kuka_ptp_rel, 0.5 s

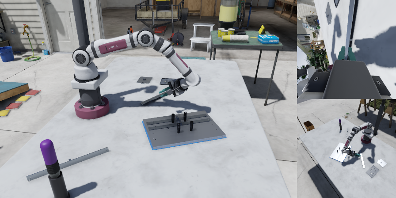R joints -5 68 71 -2 107 -99, 335 160 802, -66 49 -58, 47 -34 -82, 10. Camera 501 -946 1355, -19 87 -46, 98 20 -3

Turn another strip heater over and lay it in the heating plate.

PTP_REL {A1 -0.04, A2 0.94, A3 -0.64, A4 0.21, A5 -0.36, A6 0.04}
GRIP(20.0)
